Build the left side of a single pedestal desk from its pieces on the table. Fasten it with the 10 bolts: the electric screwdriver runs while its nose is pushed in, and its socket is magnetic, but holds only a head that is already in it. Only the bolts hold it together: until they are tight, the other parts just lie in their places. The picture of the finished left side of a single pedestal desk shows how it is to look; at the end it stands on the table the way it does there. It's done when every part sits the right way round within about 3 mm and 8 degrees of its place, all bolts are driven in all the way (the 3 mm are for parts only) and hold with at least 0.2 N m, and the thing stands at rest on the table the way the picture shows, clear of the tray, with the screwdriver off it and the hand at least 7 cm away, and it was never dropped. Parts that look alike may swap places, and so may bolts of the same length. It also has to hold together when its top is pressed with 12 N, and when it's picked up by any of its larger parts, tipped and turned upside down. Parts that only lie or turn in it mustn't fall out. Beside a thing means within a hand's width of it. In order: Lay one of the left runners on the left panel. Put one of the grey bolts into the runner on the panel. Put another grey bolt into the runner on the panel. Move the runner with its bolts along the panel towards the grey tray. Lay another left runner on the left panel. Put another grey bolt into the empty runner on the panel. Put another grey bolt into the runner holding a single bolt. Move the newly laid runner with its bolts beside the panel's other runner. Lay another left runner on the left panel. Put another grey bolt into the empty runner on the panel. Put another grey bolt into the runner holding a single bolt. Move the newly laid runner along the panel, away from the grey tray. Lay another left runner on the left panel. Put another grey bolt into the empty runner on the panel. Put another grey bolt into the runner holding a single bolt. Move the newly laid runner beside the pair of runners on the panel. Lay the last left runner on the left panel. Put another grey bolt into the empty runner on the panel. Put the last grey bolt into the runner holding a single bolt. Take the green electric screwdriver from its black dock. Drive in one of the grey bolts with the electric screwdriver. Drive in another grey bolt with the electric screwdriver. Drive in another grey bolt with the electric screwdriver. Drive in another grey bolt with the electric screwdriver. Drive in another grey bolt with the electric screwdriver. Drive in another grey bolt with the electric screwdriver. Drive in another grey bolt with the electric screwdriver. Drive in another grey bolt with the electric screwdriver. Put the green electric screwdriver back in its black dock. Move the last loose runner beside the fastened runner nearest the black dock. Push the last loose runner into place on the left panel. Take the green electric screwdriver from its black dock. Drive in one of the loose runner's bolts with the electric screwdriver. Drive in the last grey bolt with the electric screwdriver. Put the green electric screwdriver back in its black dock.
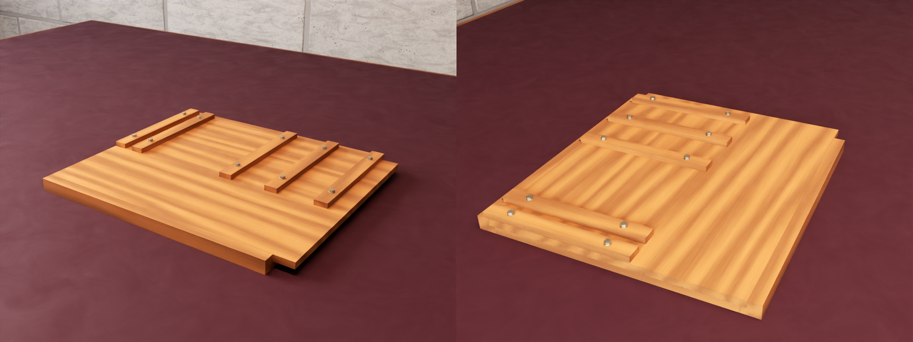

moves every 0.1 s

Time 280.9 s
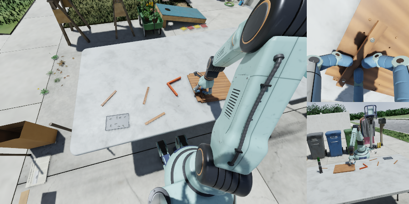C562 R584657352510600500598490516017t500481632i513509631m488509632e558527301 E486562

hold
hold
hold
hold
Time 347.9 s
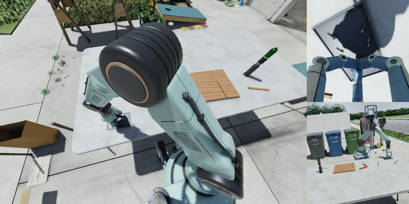C562 R437657299500600499425499434001t500492632i507504632m492504632e494532279 E486562

R496495519500532500500
R496498518500536499500
R496499519500537500500
R497501519500537500500
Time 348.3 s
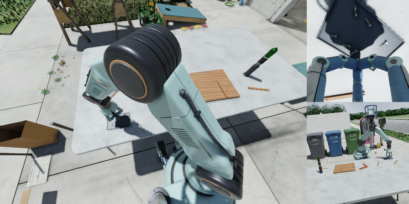C562 R435656307500600500402500483001t500492632i507504632m492504631e494534282 E486562

R497501519500538500500
R496500519500537500500
R496500519500537500500
R497501519500536500500
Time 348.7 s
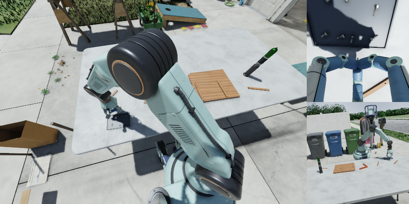C562 R434657316500600499408500539001t500492632i507504632m492504631e493537286 E486562

R497503518500531500500
R496507516501524500500
R497511512501515500500
R499512507500507500500
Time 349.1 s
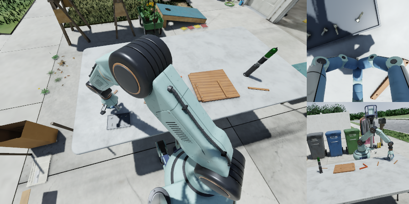C562 R432660322500600500424500566001t500492632i507504632m492504631e491542289 E486562

R500512503
R500510501
R500508500
R500505500
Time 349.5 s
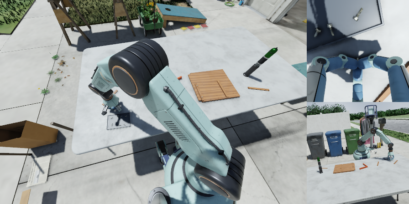C562 R432664322500600500425500566001t500492632i507504632m492504631e490545290 E486562

hold
Rm502498499
hold
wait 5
Rt500506496i490495492m509495494
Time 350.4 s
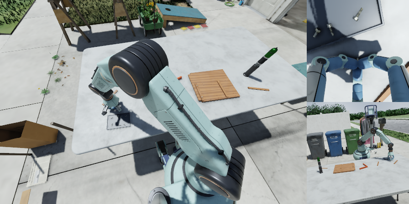C562 R432664323500600500425500566001t500492632i507504632m492504632e490545290 E486562

Rt500512491i483491484m516491486
Rt500516487i479489478m520489480
Rt500515488i480489479m519489481
Rt500507494i489494491m510494492
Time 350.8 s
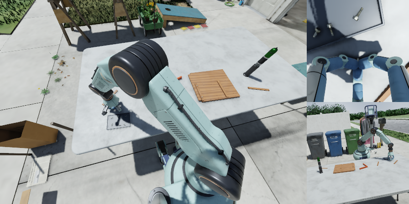C562 R432664323500600500425500566000t500492631i507504632m493503631e490545290 E486562

Rt500499500i500499500m499500500
Rt500498500i502501500m498501500
Rt500499500i500499500m499500500
Rt500498500i502501500m498501500
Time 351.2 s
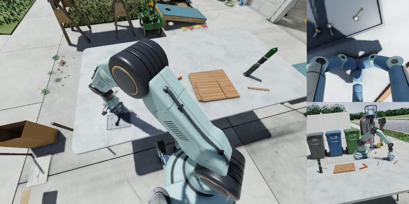C562 R432664322500600500425500566002t500491631i508504632m492504631e490545290 E486562

R500500500i501501500
R500496500499496500500t500496500i504503500m496502500
R499491500497489500500
R498491502495479500500t500498501m498502501
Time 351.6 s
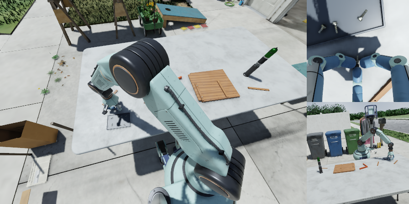C562 R432662323500600497417502556010t500487632i512506632m488506631e490544290 E486562

R498494503493470501500t500499501i501501501
R498495503491465502500t500499501
R497495503491463503500m499501501
R497496503491463504500
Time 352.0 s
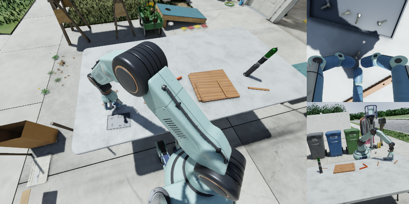C562 R431660324502599484400503506012t500486633i512507632m488507632e490548293 E486562

R497496503491464505500
R497497503491464507500
R497496503490464508500
R498497503491469507500
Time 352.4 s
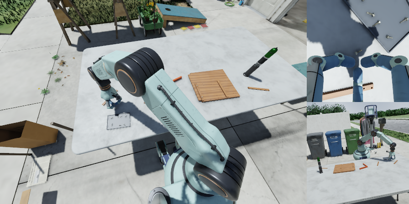C562 R430658325504596472412490454013t500486633i512507632m487507633e488554297 E486562

R498498502494477506500
R499499501496486504500
hold
hold
